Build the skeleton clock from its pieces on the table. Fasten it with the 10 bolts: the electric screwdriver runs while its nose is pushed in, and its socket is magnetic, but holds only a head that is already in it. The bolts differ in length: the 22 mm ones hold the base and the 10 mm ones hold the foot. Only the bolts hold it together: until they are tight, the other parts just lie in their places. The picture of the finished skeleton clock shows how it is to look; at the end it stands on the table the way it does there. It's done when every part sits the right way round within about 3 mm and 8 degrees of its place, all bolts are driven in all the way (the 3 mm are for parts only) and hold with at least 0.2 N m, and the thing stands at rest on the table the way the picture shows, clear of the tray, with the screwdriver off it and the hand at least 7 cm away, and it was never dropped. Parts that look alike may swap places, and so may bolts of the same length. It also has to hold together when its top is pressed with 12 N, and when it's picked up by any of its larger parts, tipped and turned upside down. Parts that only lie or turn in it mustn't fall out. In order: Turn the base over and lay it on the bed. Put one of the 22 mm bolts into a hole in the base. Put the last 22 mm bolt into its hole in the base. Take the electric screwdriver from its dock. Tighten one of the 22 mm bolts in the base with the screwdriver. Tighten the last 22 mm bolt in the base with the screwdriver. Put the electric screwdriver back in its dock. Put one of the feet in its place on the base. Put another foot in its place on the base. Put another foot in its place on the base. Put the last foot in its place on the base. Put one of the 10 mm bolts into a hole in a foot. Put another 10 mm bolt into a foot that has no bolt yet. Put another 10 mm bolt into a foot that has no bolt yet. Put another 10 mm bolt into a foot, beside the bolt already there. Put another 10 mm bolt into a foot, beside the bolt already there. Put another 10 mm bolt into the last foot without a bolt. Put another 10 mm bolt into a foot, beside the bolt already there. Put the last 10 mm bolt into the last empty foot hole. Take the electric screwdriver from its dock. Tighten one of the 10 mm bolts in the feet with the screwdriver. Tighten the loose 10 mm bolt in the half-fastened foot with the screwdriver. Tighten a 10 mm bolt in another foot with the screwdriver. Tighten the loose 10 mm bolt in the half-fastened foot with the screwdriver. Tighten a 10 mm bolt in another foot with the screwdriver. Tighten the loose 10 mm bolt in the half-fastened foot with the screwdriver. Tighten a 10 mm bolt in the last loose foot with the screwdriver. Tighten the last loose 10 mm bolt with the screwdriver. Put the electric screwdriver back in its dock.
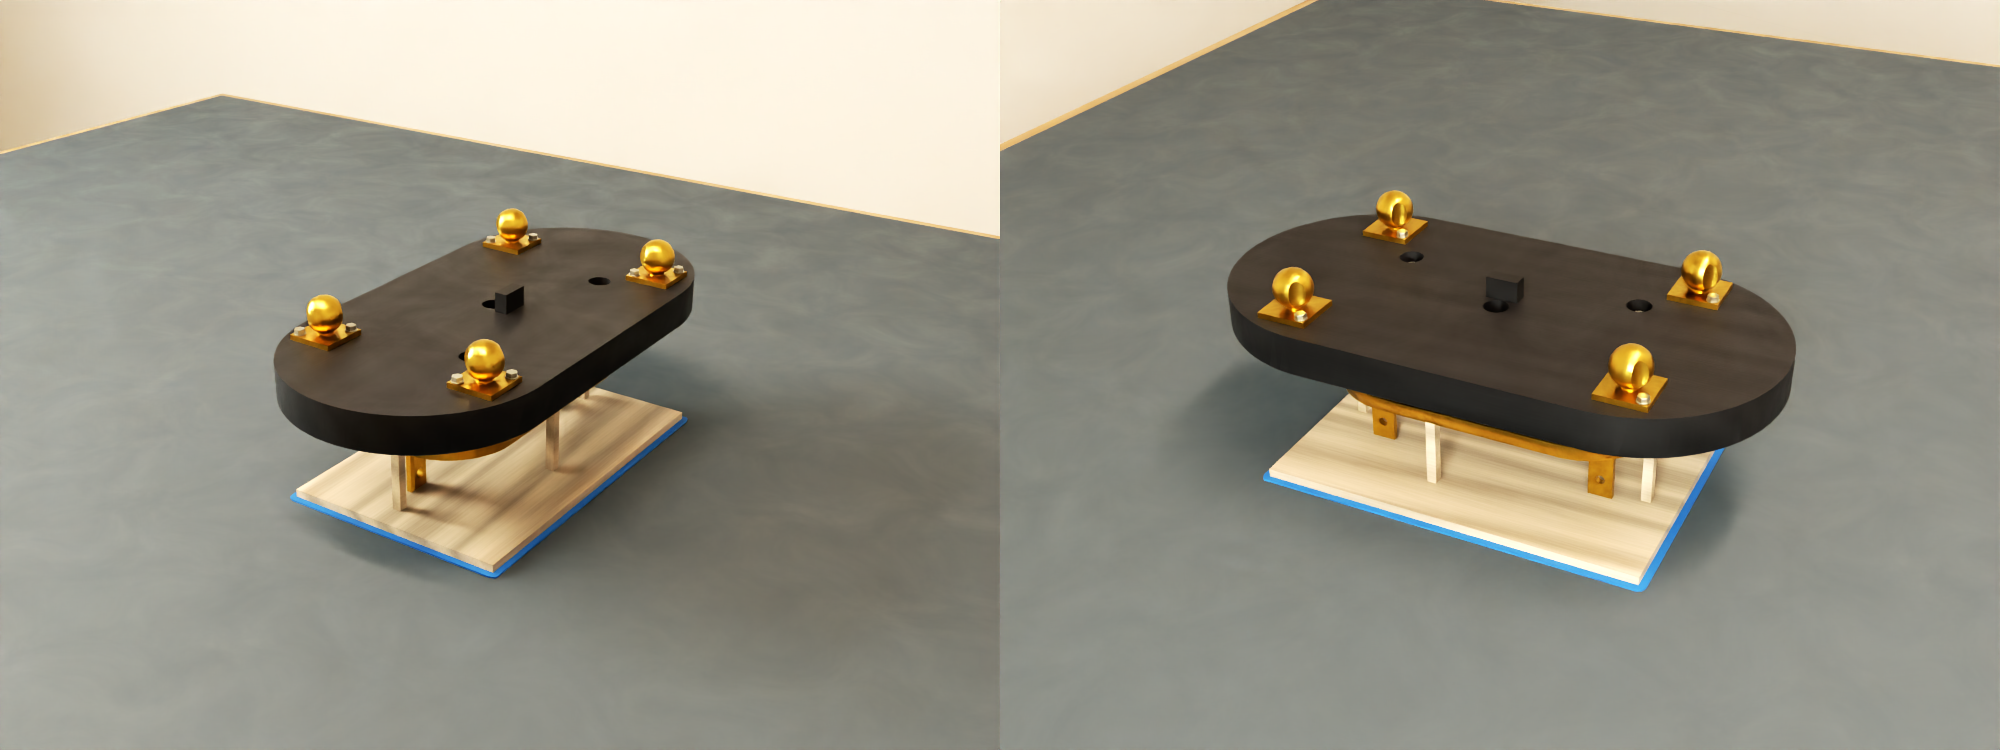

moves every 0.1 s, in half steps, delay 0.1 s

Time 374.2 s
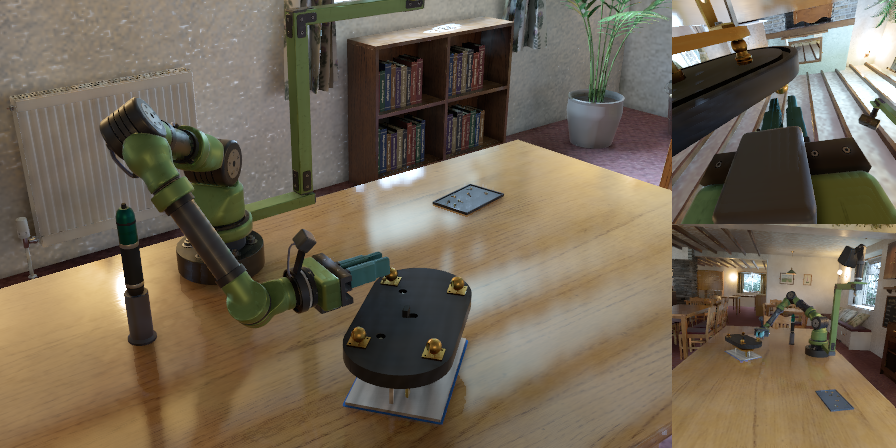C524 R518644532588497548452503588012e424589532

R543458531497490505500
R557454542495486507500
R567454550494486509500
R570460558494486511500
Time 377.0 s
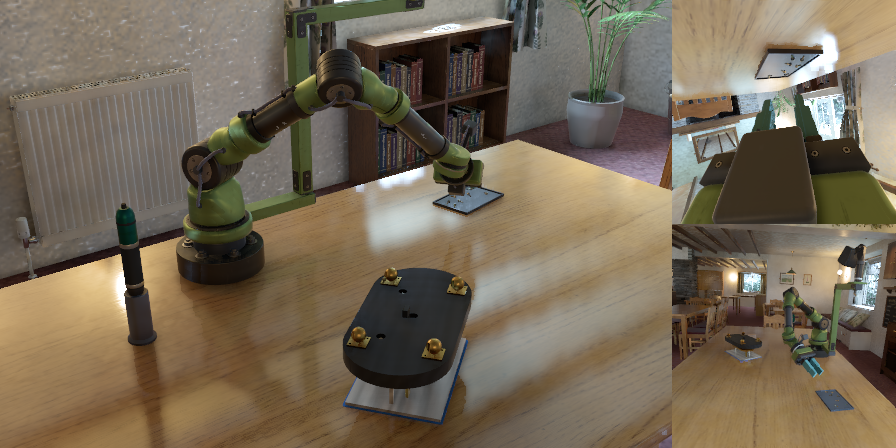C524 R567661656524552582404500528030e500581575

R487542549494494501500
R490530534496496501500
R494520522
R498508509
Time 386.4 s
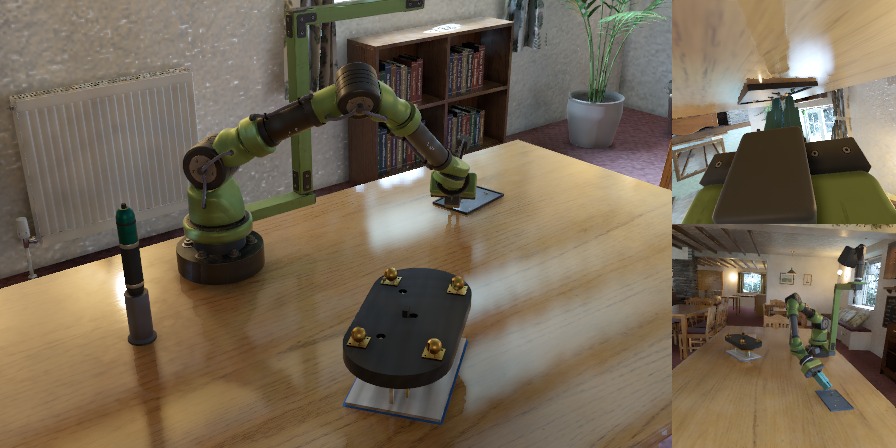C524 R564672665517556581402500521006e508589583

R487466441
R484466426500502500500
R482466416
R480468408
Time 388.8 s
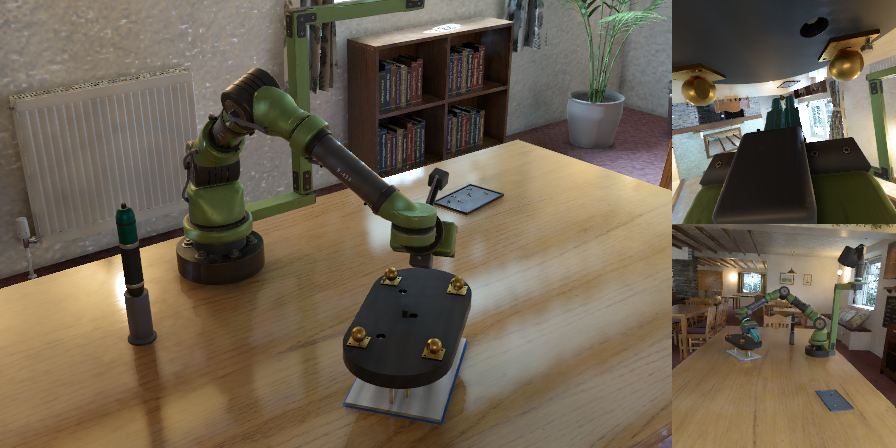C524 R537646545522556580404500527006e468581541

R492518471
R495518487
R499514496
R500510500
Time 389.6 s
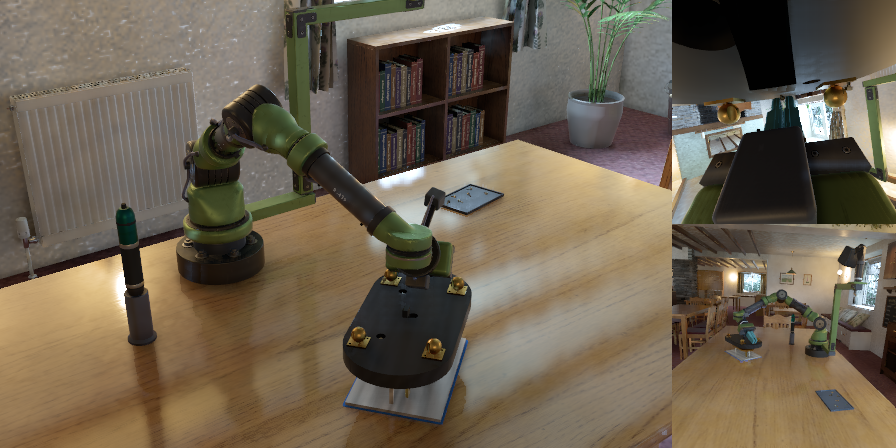C524 R536651539522555580404500527006e468586537

hold
hold
hold
hold
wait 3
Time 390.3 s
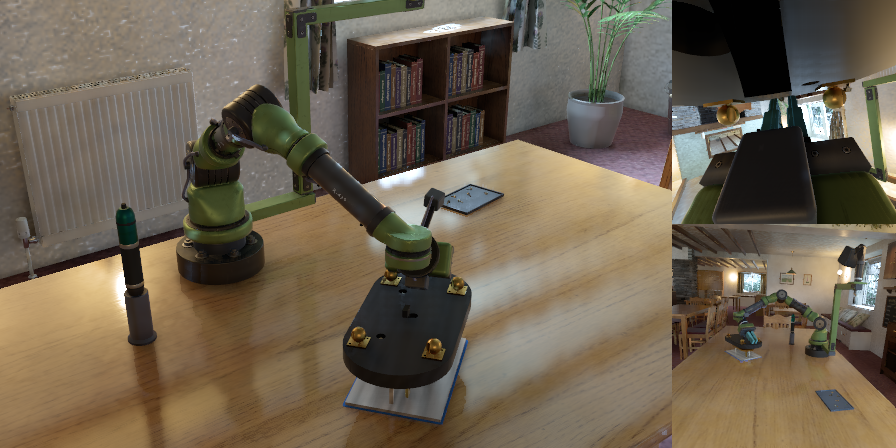C524 R535651539522556580404500527013e468586537

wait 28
R500498500
R500496502
R505488505498502500500
R510480510498504500517
R518470521496506501500
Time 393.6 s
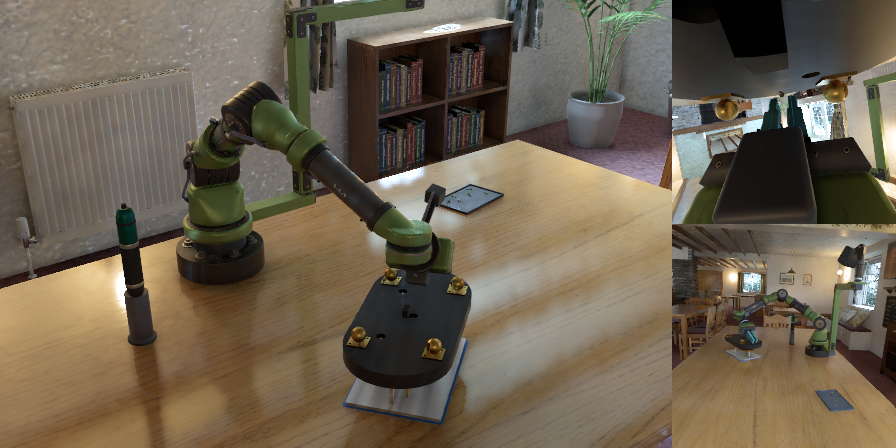C524 R536650540523556580404500527013e468585538

R531460533494510501500
R545454542494516501500
R558454548494524501500
R570460548494530501500
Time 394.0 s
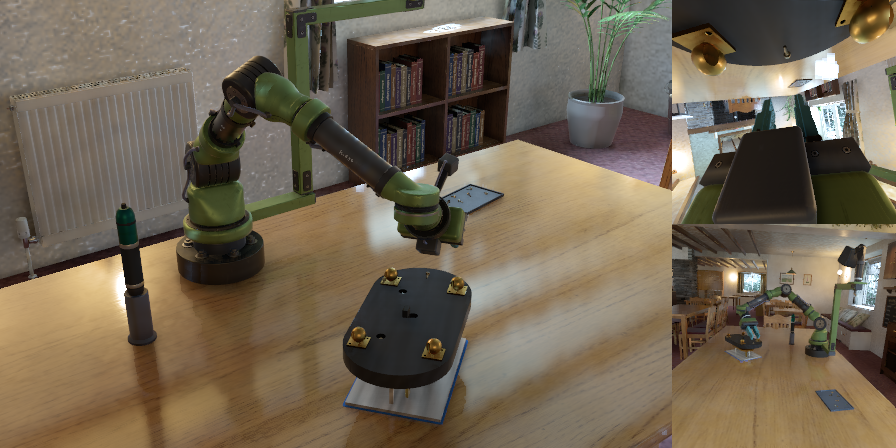C524 R544641548530560574407500537030e468577544

R580468544494536501500e504462544
R586478534496546501500
R590490523496552501500
R590500511496556501500
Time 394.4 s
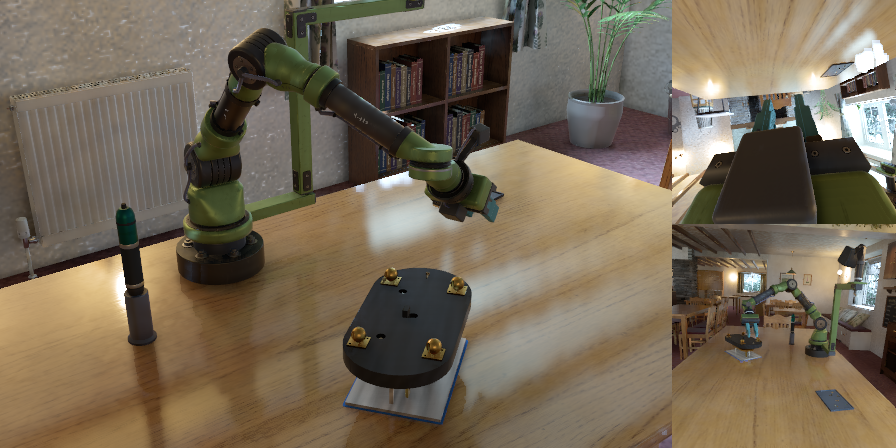C524 R562634557550563560423502563030e470568554

R586508500498558500500
R573514490498560500500
R562518482498562500500
R548518474498562498500
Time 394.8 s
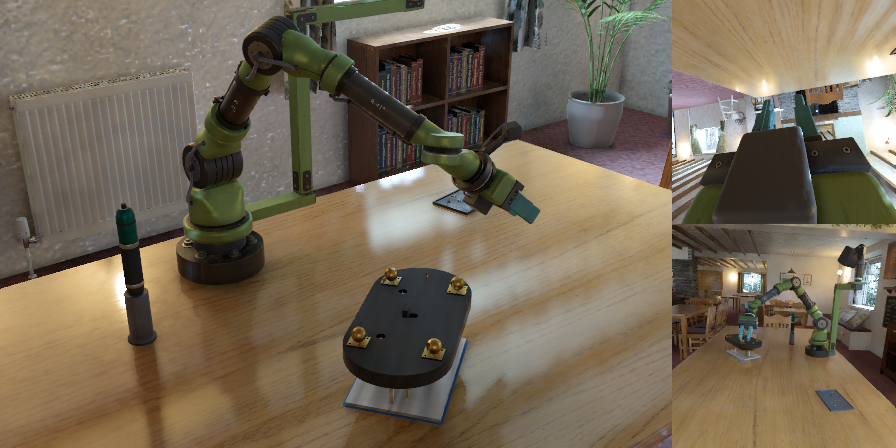C524 R580636557570564532457502590030e474565563

R535520469496560499500
R522520465496560499500
R511520463495562497500
R501518461495562495500
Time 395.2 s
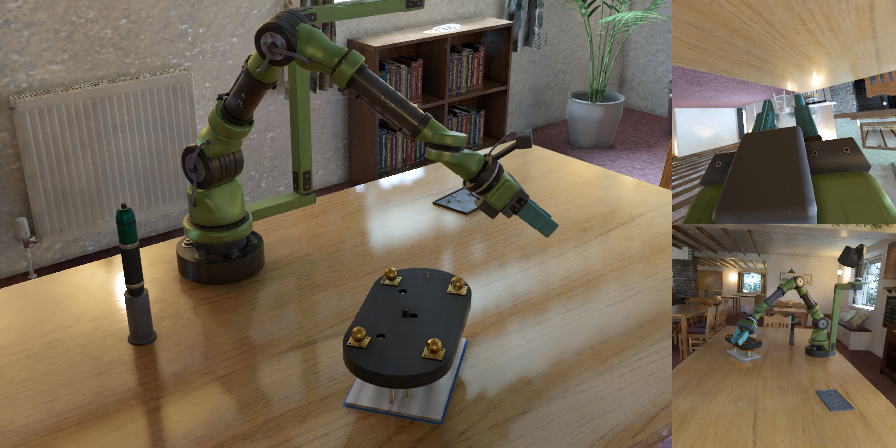C524 R587640551578563496501505600030e478563570

R491518463493560495500e512504510
R476516462493560495500
R467514464493560493500
R458512463491560494500
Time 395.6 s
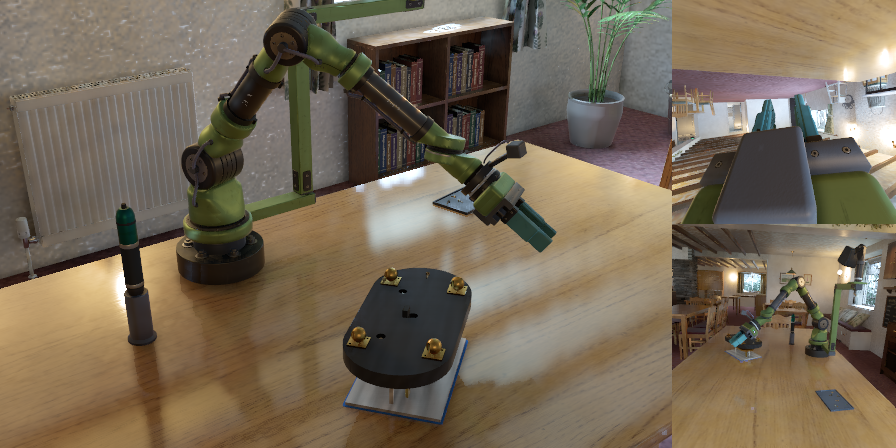C524 R584644543570559459545508589030e481564573

R451510467491560494500
R441506471491560494500
R434504476488560492500
R431502479488558492500
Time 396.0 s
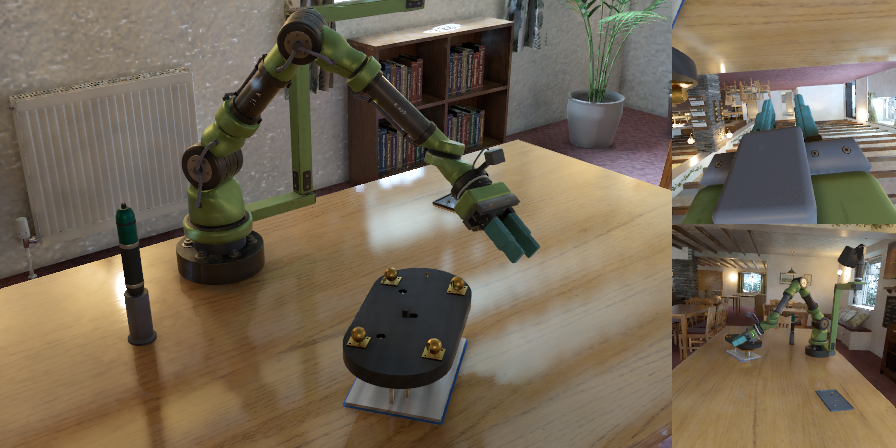C524 R573645536547551428580509560030e486565579

R426502484488558492500
R421504491486560492500
R420506499486560492500
R420504505486558492500
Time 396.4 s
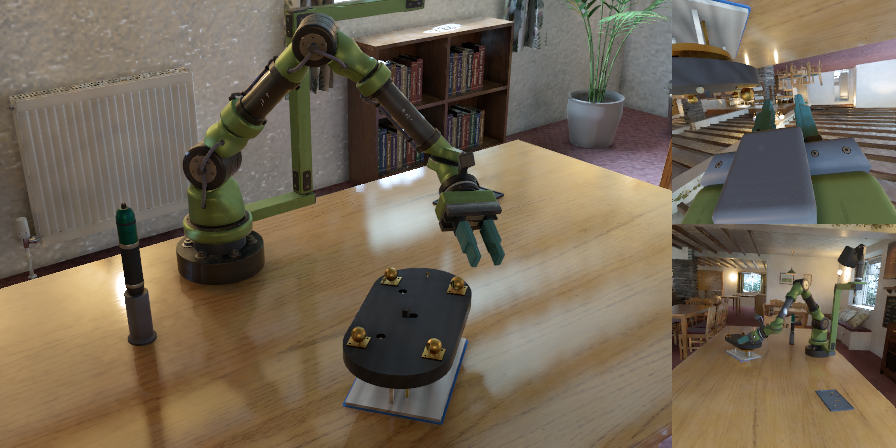C524 R556646533514541410598507519030e491568585

R420500507485554495500
R429500510487546496500
R443500511489538496500
R459502510493528495500
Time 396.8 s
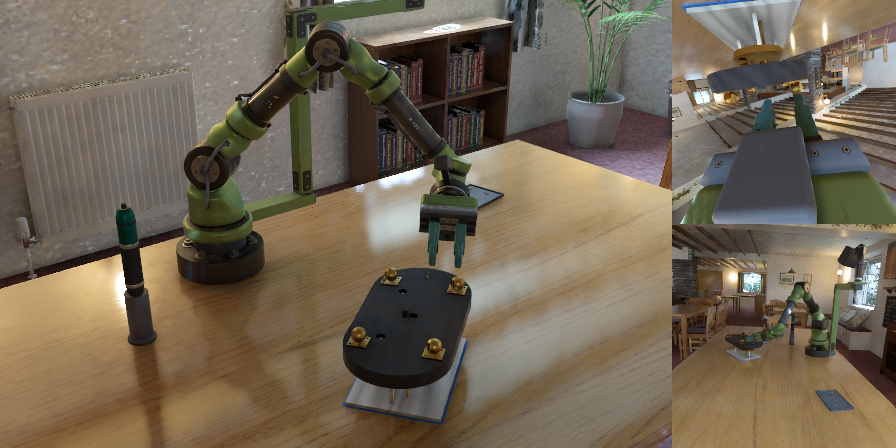C524 R540646534481533407598502481030e496571590

R475502507495518497500
R488502502498510500500
hold
R500500500
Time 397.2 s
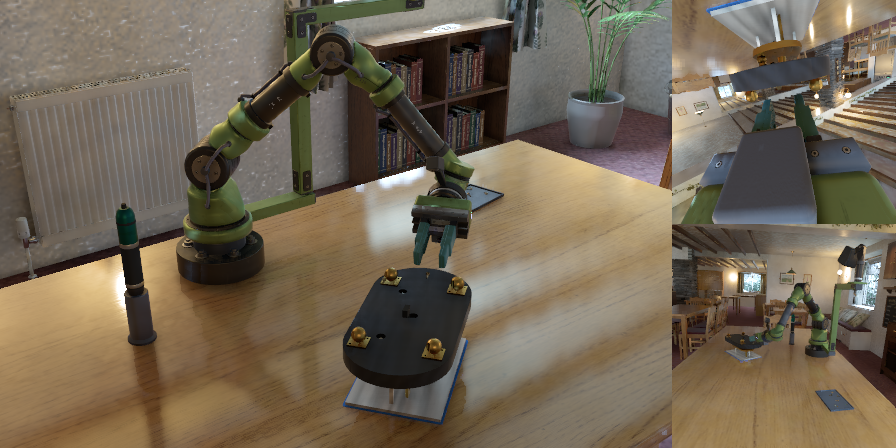C524 R535647536471530409595500469030e498573591

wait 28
R500502500500498500500
R498506500500496500500
R498510500500494500500
R498514498498494500500
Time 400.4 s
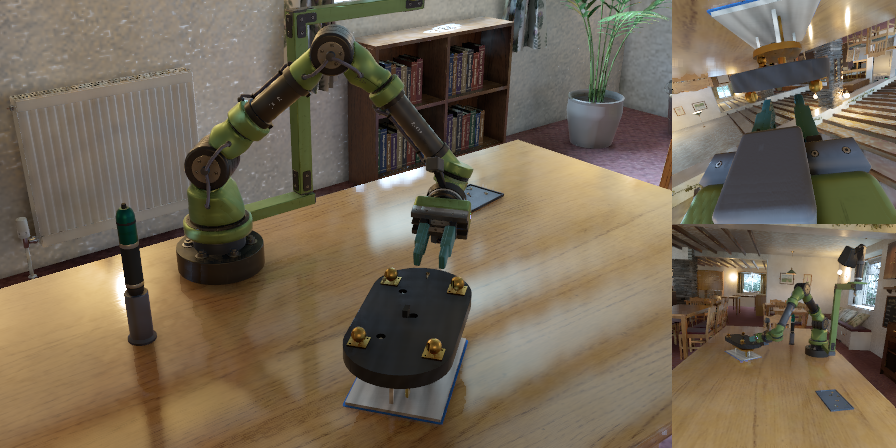C524 R535647536472530409596500471030e498573591

R498514498498494500500
R500512498
R500508500
hold
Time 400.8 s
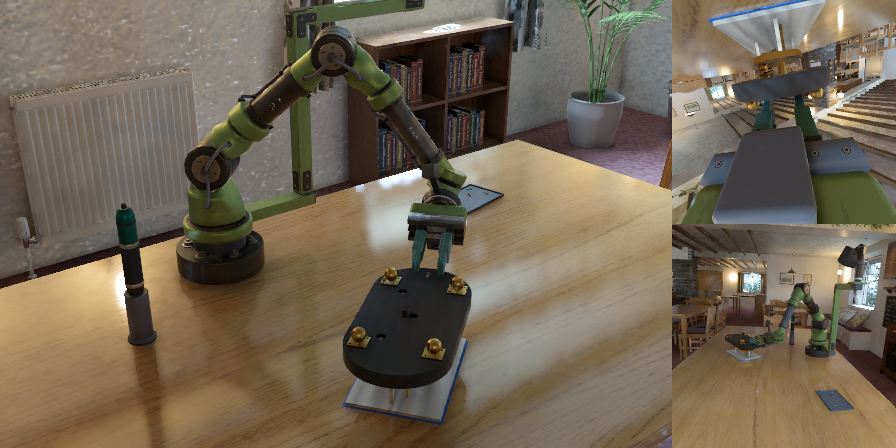C524 R535650535476529407597500475030e498574591

R498502500
R500502500500500500470
hold
R500500500
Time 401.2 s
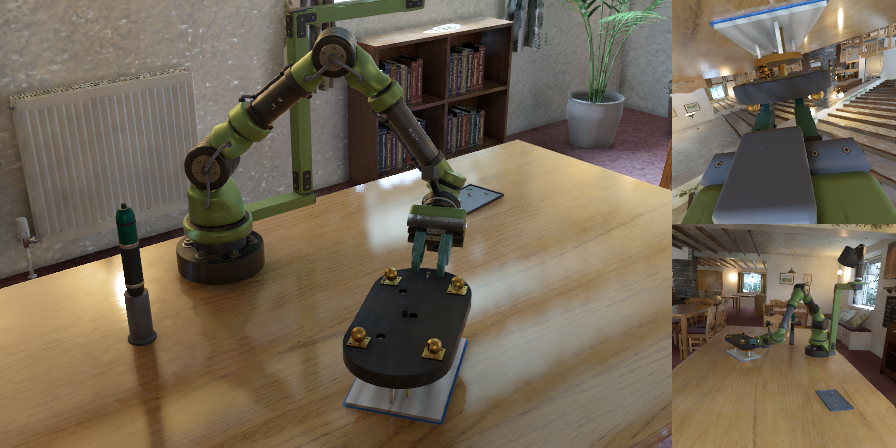C524 R535651535476529408597500475030e499574590

hold
hold
hold
hold
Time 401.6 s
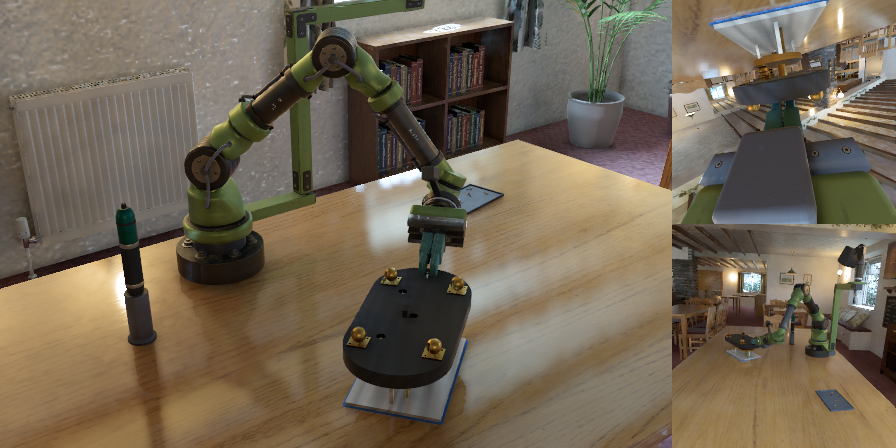C524 R535651535476529408597500475006e499574590

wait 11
R500498500
R500494500502500500500
R502490500504502497500
R502488498507504497500
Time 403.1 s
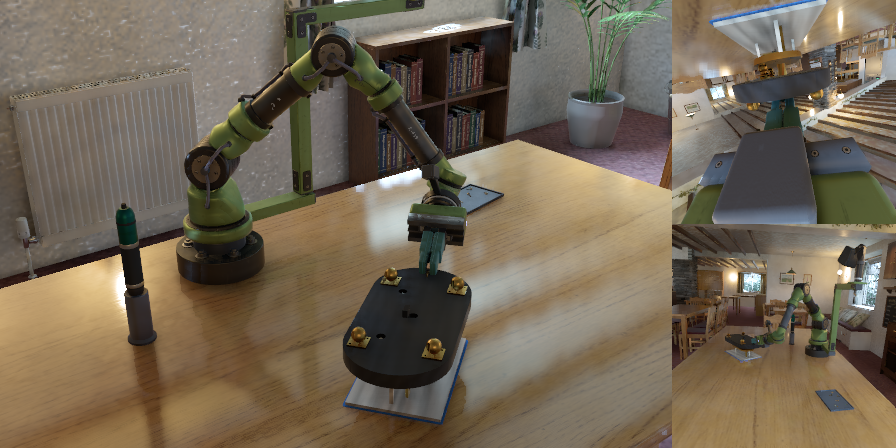C524 R535650535476530408597500475006e498574590

R503488495513510495500
R504488491521514492500
R504490489530520488500
R503494485538524485500
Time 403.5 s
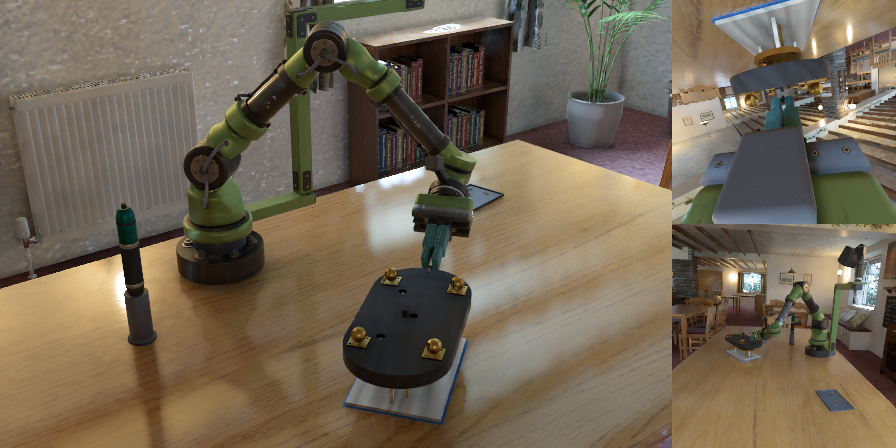C524 R535647534470543415594499466006e496571588

R505496483541528482500e478492451
R507496482541530478500
R507498482540530476500
R507500482539530472500
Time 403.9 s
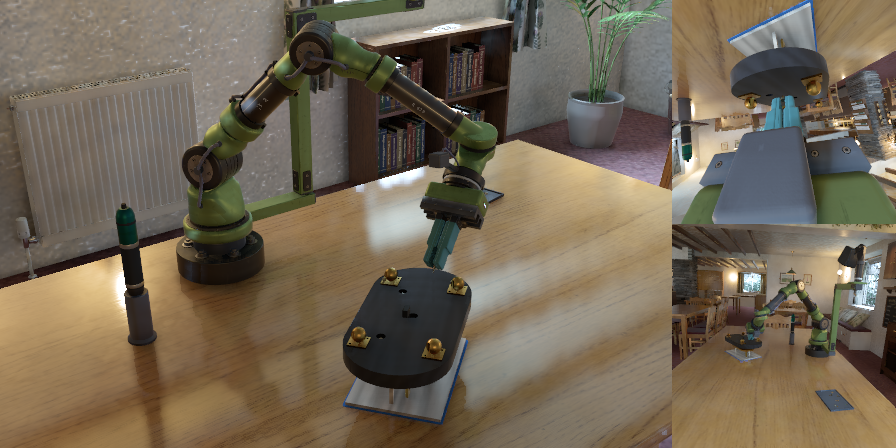C524 R536646530462571440584499446006e491569578

R506500480539530470500
R504498481537530469500
R505498483534530467500
R507496482532530463500
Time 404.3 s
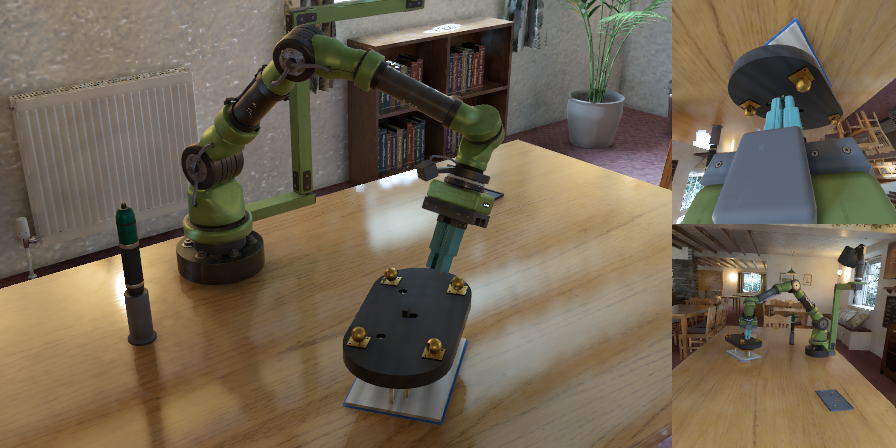C524 R537646526471591472570500428006e485569568

R507496482530530464500
R505498485526528465500
R504502487521524470500
R504506489515518475500
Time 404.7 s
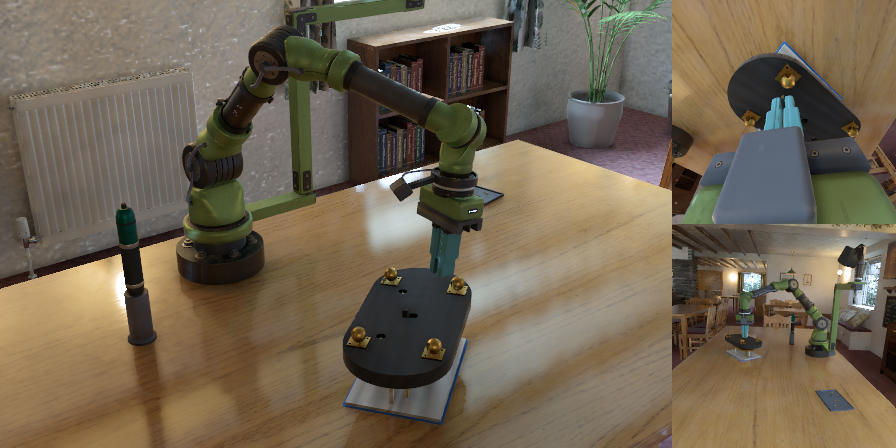C524 R538646523491599494554500416006e477568560

R502510491511514482500
R501514494508510488500
R500516498503504493500
R500516500
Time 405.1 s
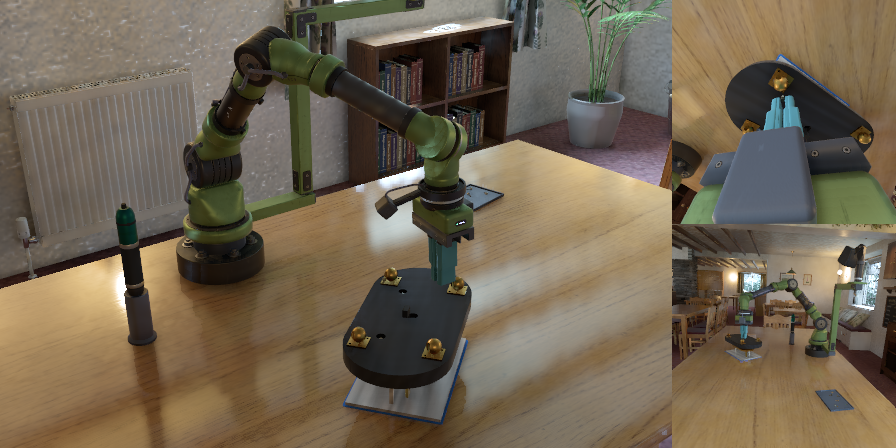C524 R539648521506600504544501410006e472568556

R500510500500500500500
R500506500
hold
hold
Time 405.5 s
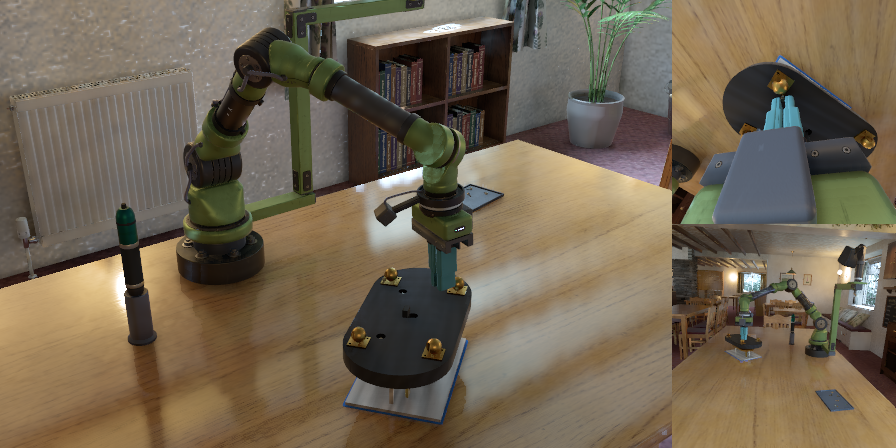C524 R539650521507600504544501410006e472568556

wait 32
R500502500
R500504500
R502506502
R502508502500498500500
R502508502
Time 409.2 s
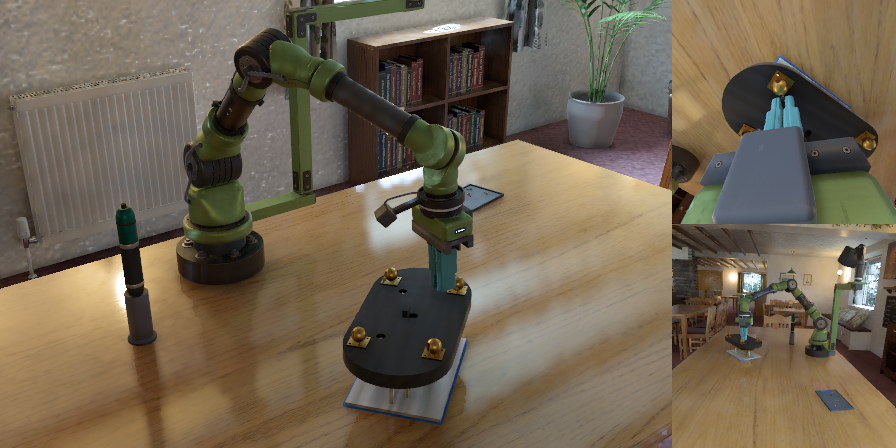C524 R539651521506600504544501410006e472568556

R502506502
R500504502
R500504500
hold
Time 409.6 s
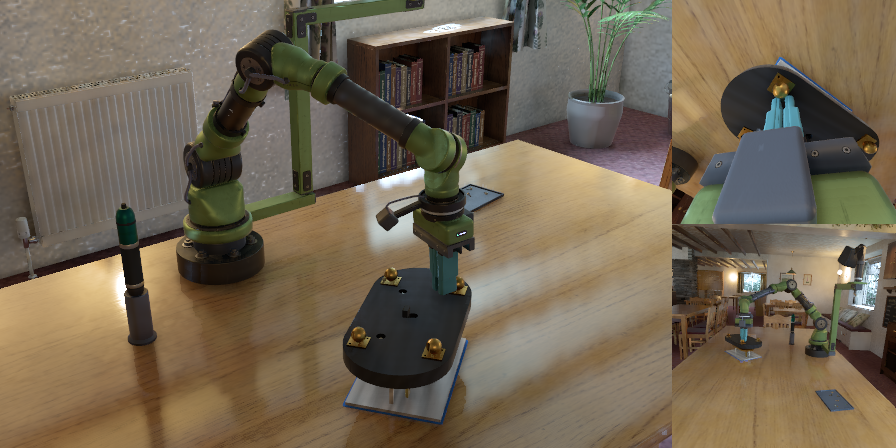C524 R540652521506600504545501411006e472569555

hold
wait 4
R500502500
R498504500
R498504500500500500514
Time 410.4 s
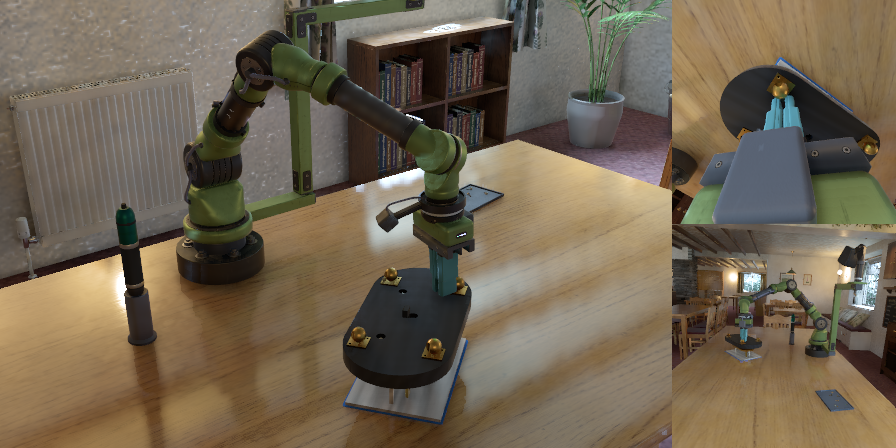C524 R540653521506600504545501411006e473569555

R500500500500500500506
R500500500
hold
hold
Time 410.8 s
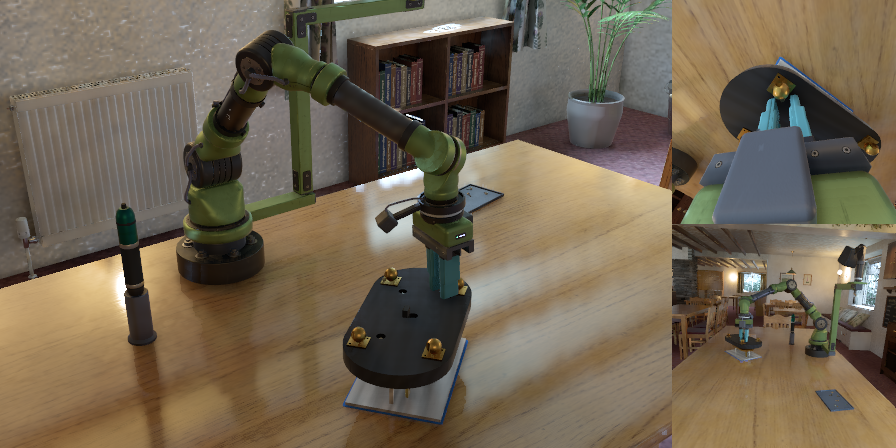C524 R539653521506600504545501411016e472569555

hold
hold
hold
hold
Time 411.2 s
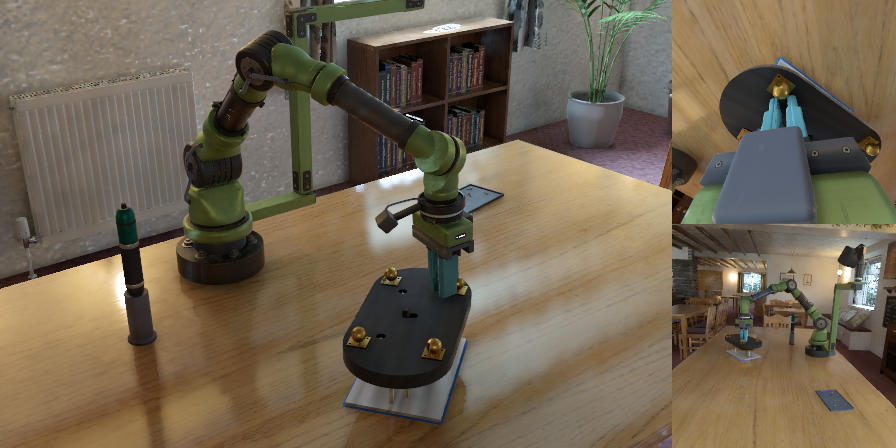C524 R539653521506600504545501411012e472569555

hold
hold
hold
hold
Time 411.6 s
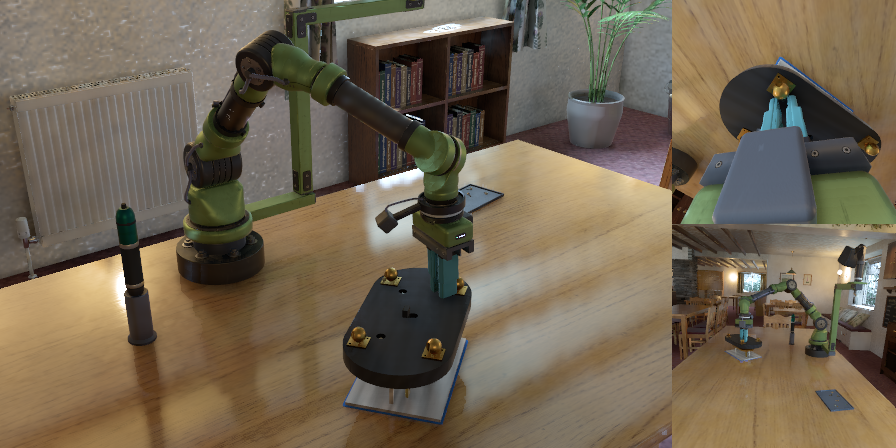C524 R539653521506600504545501411012e472569555

hold
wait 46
R500496500
R498490500
R498486500
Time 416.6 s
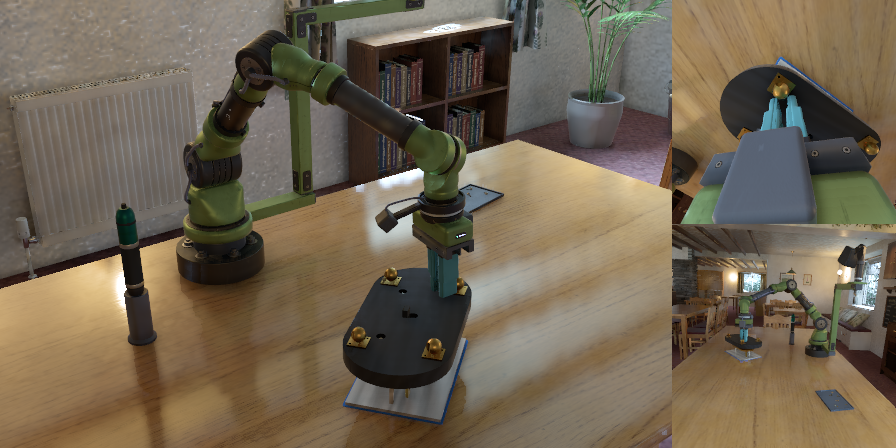C524 R539652521506600504545501411012e472569555

R499480506
R501470514502500500518
R504462530502498498500
R507458546501496496500
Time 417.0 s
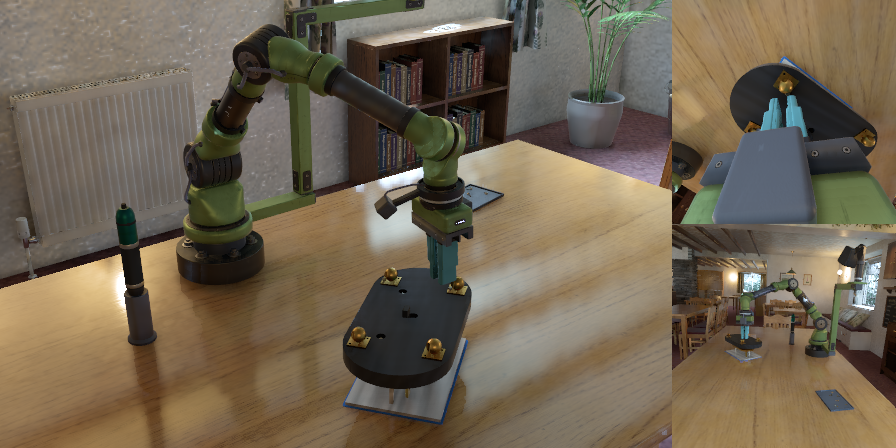C524 R539647523507600505545501411012e471567557

R510456561501494496500
R514456575503492495500
R516460584505492493500
R514464593505492493500
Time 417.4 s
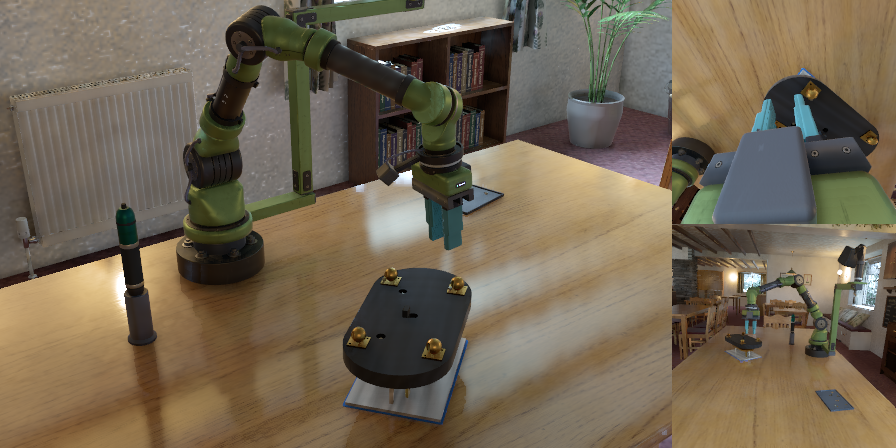C524 R542637538511599507550501413030e468561564

R513470597505492493500
R517476599505490493500
R517482601505490493500
R517488601505492493500
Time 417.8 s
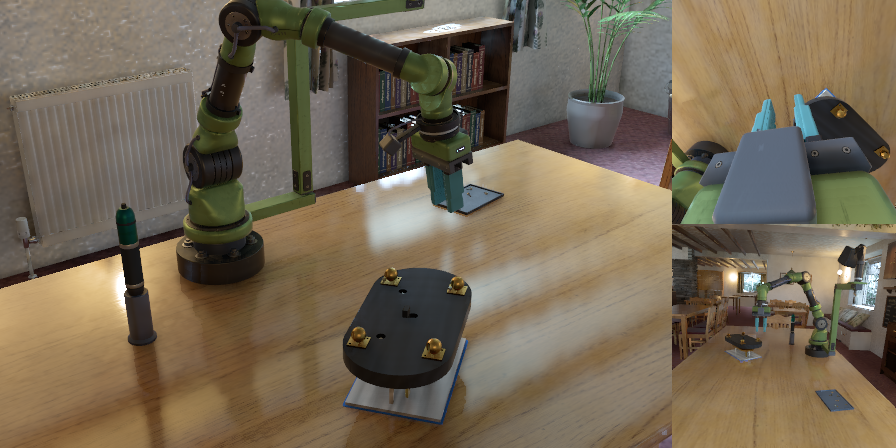C524 R545631560516598511555500417030e464556573

R516496603505492493500
R515502601505490493500
R515508601507490493500
R516512603507490493500
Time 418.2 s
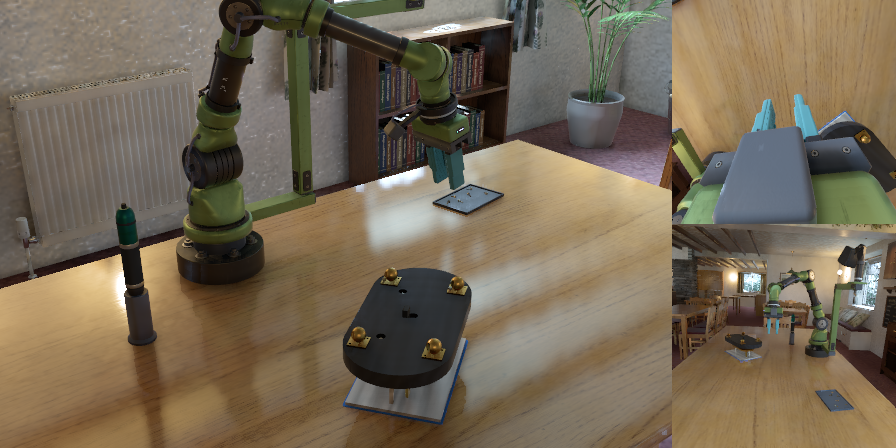C524 R549631582520597515561500421030e463553580

R516514603505490493500
R515516599505492493500
R513522597507492493500
R513526597507492493500
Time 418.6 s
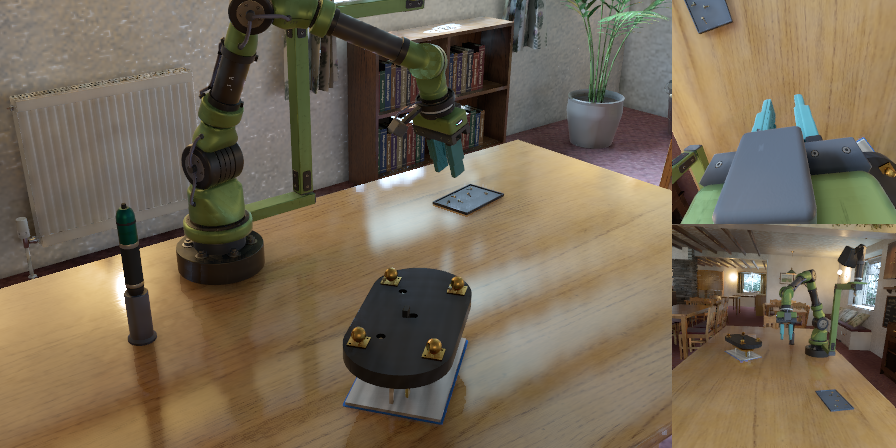C524 R552634605524595521566500425030e465553584

R515528597505490493500
R517532599505490495500
R518534596507492495500
R518536592507492493500
